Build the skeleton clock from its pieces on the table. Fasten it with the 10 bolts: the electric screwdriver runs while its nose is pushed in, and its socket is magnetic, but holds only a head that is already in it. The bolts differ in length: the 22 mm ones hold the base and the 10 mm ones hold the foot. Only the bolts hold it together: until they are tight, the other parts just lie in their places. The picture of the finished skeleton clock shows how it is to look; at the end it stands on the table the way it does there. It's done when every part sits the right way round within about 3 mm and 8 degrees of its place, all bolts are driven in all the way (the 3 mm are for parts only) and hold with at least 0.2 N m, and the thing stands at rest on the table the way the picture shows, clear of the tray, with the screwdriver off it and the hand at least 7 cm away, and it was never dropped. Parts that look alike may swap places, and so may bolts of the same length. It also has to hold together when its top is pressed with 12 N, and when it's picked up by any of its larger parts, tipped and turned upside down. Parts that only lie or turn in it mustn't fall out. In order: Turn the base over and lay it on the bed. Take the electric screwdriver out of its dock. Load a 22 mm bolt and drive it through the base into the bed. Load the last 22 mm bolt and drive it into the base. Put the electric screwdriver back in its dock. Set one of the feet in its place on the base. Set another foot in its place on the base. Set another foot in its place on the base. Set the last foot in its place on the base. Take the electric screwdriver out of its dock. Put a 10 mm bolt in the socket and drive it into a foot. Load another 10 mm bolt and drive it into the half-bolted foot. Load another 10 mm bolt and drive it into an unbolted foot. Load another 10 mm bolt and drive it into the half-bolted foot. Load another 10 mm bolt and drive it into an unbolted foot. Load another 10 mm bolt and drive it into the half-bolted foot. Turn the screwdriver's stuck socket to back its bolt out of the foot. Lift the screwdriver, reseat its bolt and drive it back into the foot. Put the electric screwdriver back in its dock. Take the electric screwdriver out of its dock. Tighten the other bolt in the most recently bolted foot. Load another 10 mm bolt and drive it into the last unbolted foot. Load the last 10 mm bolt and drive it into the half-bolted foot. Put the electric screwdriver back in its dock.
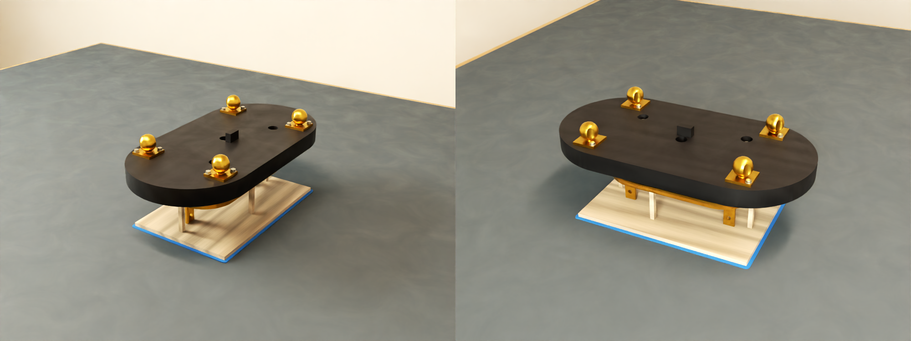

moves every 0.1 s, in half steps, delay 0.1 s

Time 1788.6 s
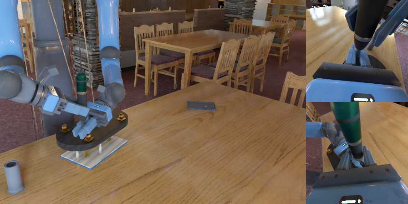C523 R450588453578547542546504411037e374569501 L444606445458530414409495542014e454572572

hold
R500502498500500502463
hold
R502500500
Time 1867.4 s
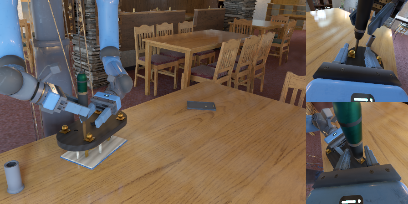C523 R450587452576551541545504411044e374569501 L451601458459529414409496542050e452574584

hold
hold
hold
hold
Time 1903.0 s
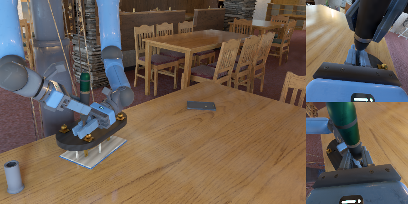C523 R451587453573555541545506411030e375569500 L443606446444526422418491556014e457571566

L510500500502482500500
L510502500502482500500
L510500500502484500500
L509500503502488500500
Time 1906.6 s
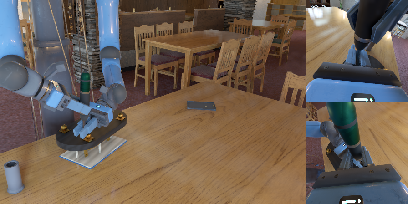C523 R452587453573555540545506411030e375569501 L445606446457527414410490542014e454573572

R502498498 L506502501502500500500
R501498496502498498500 L503502504504510499500
R501498496 L499502504504524499500
R501498496 L497502507504532499500
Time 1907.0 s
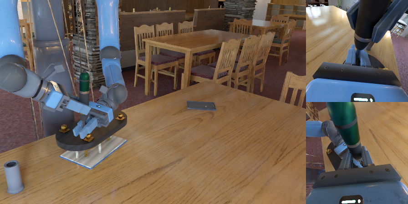C523 R451587453573554541545507411029e375569500 L444606446453529417412491547019e455572571

R502496498500500498500 L495500505500532500500
L493500505498532502500
R499494496500500498500 L491498505498532502500
L493498505498532500500
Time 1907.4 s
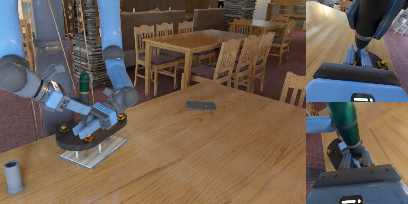C523 R451587453573555542545508411029e376569500 L443606447434528430426491567019e459570563

L493500507498532500500
L495498507498532502500
R502496500500502498500 L497498507498532502500
L497500507498534500500
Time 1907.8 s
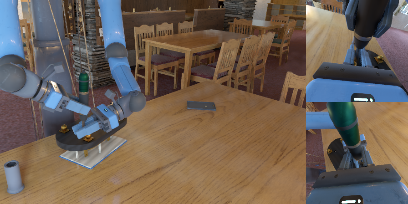C523 R451587452573554542545508411030e376569499 L442606449419526448444492583019e464565552

L495500507498532500500
L497498505500520500500
R502496500 L498498502500508500500
hold
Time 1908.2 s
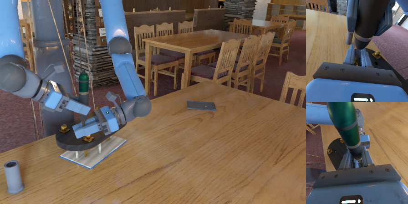C523 R451586452573554542545508411029e376569499 L441606449410525463460492591019e469557539

L500500500500500500481
L500500500
R502498500
hold
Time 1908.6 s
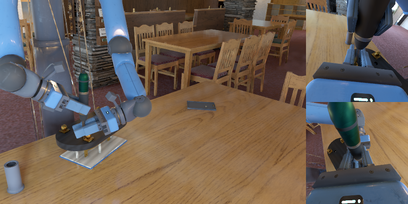C523 R451586452573554542545508411029e376569499 L441606449410525463461492592019e469556538

hold
hold
hold
hold
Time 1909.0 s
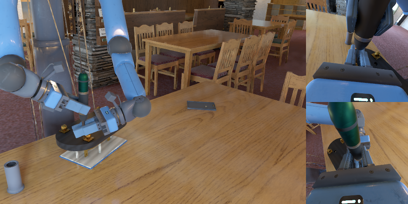C523 R451586452573554542545508411030e376569499 L440606449410524464461492592014e469556538

hold
hold
hold
hold
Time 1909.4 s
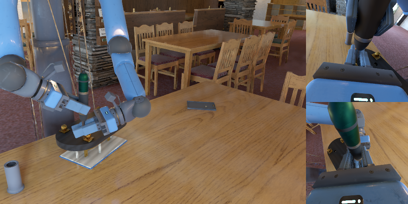C523 R451586452572555542545508411030e376569499 L440606449410524464461492592014e469556538

hold
hold
hold
hold
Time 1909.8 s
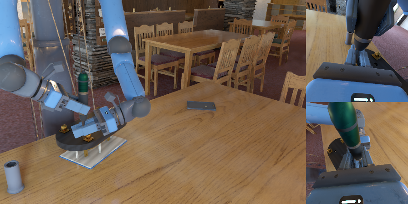C523 R451586452573555542545508411029e376569499 L440606449410524464461492592014e469556538

hold
L509500503500496498500
R502502502 L510500502500492498500
R505502503497500496500 L511498504498492500500
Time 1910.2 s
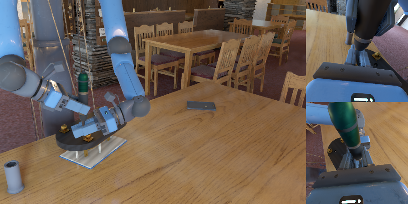C523 R451586452572555542545508411030e376569499 L440606449411525462459492591014e469556538

R507502507493502497500 L511496504494492503500
R507502509491502497500 L511496504492492501500
R505502507491502497500 L509496505492490501500
R504502501495500497500 L509498503496492501500
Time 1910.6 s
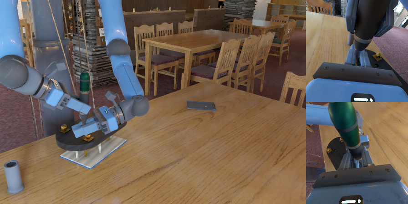C523 R451586453572557539545505411030e376569500 L441606449413522456454495589014e467560543

R503500495501500496500 L508500501504492499500
R505500493505500495500 L508500501506492499500
R505500493506500497500 L508500501506492499500
R506500499500502498500 L506500501502492500500
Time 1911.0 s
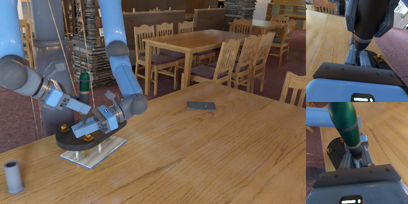C523 R451586453572556541546507411030e376569500 L441606449416524452449493586014e466562546

R505502505493502497500 L507498503496492501500
R505502509491502497500 L509498505494492499500
R505502505493502497500 L509498505494492501500
R504500499499500496500 L508500501500492500500
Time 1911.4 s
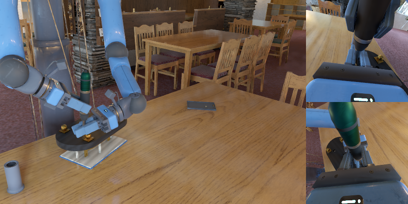C523 R451586454572558539545504411029e375569501 L441606449419522446444495583014e465564550

R503500493504500497500 L508500499506494499500
R503502493506498499500 L508500499508492501500
R503502495504500497500 L508500499506492499500
R504502499497502496500 L508500501500492500500
